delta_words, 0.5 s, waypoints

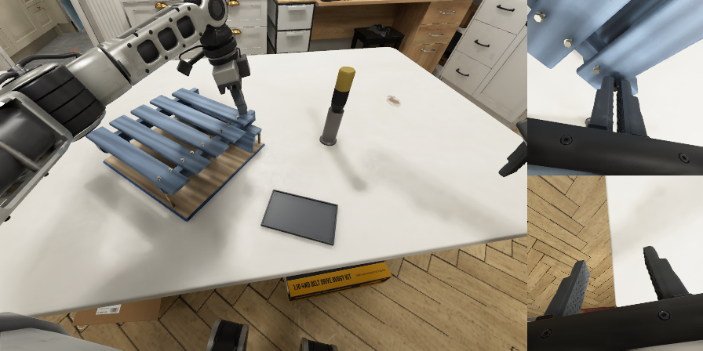R 371 238 188, 24 97 9, -33 0 95, 60. L -53 309 494, 24 97 1, -6 0 100, 6. Base. Head 11 49. Camera 419, 0 75 66, 100 0 0

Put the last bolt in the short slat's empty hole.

R right 0 L down 6 close 6 B500500500
